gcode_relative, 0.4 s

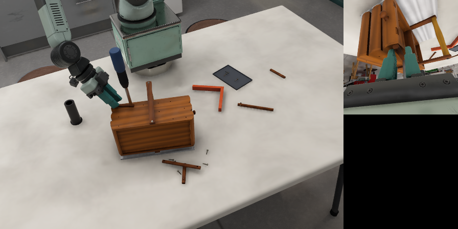R 377 -249 173, 33 47 -82, -82 57 0, 20. Camera 1240 -337 920, -67 22 -70, 39 92 -8

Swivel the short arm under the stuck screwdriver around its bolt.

G91 G1 X-3.1 Y1.7 Z0.0 A0.1 B-0.3 C-4.0 S19.7
